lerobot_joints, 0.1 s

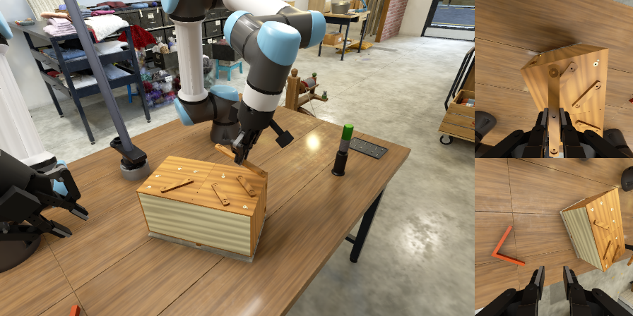R joints -16 -20 116 89 67 -17, 430 -287 290, 0 41 -91, 0 91 41, 29. L joints 20 10 91 88 81 -149, 476 89 254, -27 -8 -96, 22 -98 2, 15. Camera 854 -306 619, -58 58 -57, 72 70 -3
{"right_j1.pos": -15.5, "right_j2.pos": -19.5, "right_j3.pos": 115.7, "right_j4.pos": 89.2, "right_j5.pos": 67.0, "right_j6.pos": -16.8, "right_grip.pos": 34, "left_j1.pos": 19.5, "left_j2.pos": 10.1, "left_j3.pos": 90.9, "left_j4.pos": 87.6, "left_j5.pos": 80.8, "left_j6.pos": -149.0, "left_grip.pos": 17}

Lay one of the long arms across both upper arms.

{"right_j1.pos": -15.6, "right_j2.pos": -19.5, "right_j3.pos": 115.7, "right_j4.pos": 89.2, "right_j5.pos": 67.0, "right_j6.pos": -16.8, "right_grip.pos": 34, "left_j1.pos": 23.2, "left_j2.pos": 10.2, "left_j3.pos": 92.2, "left_j4.pos": 94.1, "left_j5.pos": 84.9, "left_j6.pos": -157.3, "left_grip.pos": 0}
